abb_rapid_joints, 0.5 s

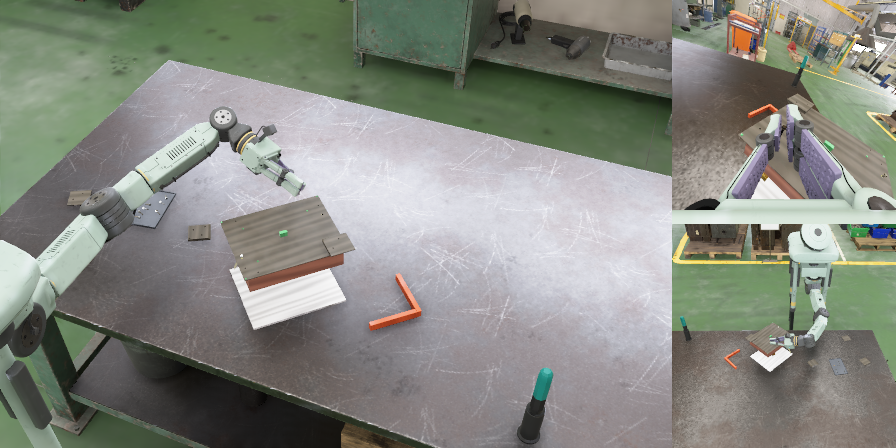R joints -9 85 63 40 43 84 55, 852 -331 248, -27 -92 -29, -93 17 33, 6. Torso joints 614. Base. Camera -396 -983 1448, 66 29 -69, 39 -92 -1
MoveAbsJ [-8.9,84.7,62.9,39.7,43.4,83.9,54.9], vmax, fine, tool0;
g_MoveTo 6.0;
Set_torso [613.7];
Set_base [0.0,0.0,0.0];

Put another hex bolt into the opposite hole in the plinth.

MoveAbsJ [-2.8,79.8,60.0,36.2,40.6,79.1,58.2], vmax, fine, tool0;
g_MoveTo 0.1;
Set_base [0.0,-0.1,0.0];
